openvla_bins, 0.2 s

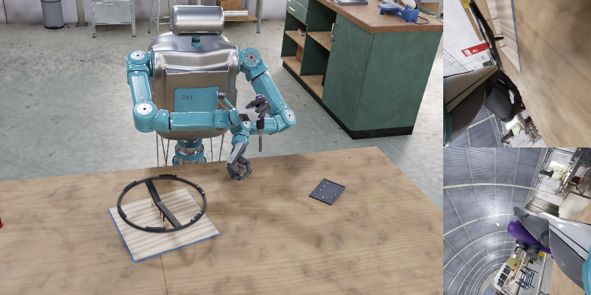R 185 -172 1644, 85 -52 7, 32 40 -86, 0, tips 65 96 78, 21 30 78, 5 27 64. L 94 117 1726, 55 78 -30, 80 -39 45, 0, tips 18 -41 105, 19 -54 107, 7 -45 63. Base. Camera 1093, 5 -85 -52

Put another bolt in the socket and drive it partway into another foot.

134 148 127 140 130 143 0 128 128 128 128 128 128 128 128 128 129 120 128 106 134 111 0 128 128 128 128 128 128 128 128 128 128 128 128
